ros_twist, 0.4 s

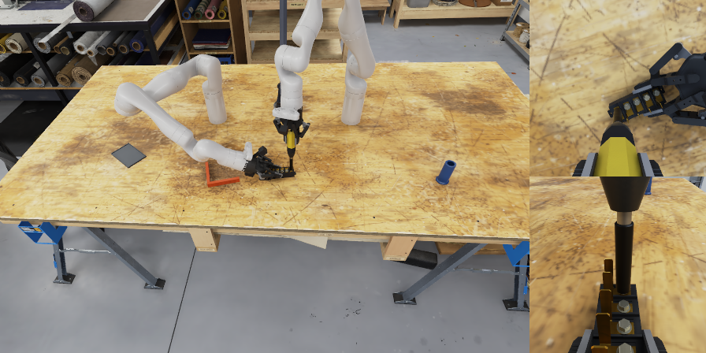R 447 -11 26, -15 87 -48, 99 17 0, 36. L 439 51 196, 1 0 -100, -29 -96 0, 31. Camera 1360 71 965, -68 -10 -73, -8 99 -5

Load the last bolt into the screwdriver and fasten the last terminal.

right_twist: {linear: {x: 0.000, y: 0.000, z: 0.000}, angular: {x: 0.00, y: 0.00, z: 0.00}}
right_gripper: {position: 0.027}
left_twist: {linear: {x: 0.000, y: -0.001, z: -0.003}, angular: {x: 0.00, y: 0.00, z: 0.00}}
left_gripper: {position: 0.021}
